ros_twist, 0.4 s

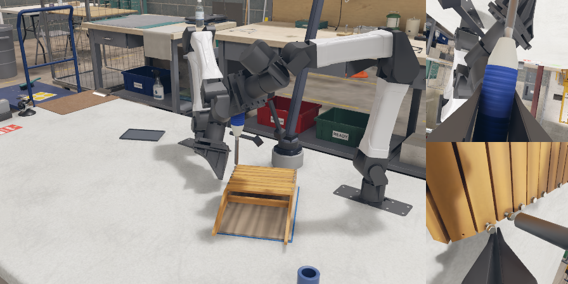R 261 -62 42, 60 21 -77, 66 41 63, 3. L 238 -23 232, -18 -87 -46, 98 -20 0, 37. Camera 1151 657 618, -71 -59 -38, -64 77 -2

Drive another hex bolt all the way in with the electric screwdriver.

right_twist: {linear: {x: 0.000, y: 0.000, z: 0.000}, angular: {x: 0.00, y: 0.00, z: 0.00}}
right_gripper: {position: 0.002}
left_twist: {linear: {x: 0.000, y: 0.000, z: -0.006}, angular: {x: 0.02, y: 0.02, z: 0.01}}
left_gripper: {position: 0.027}
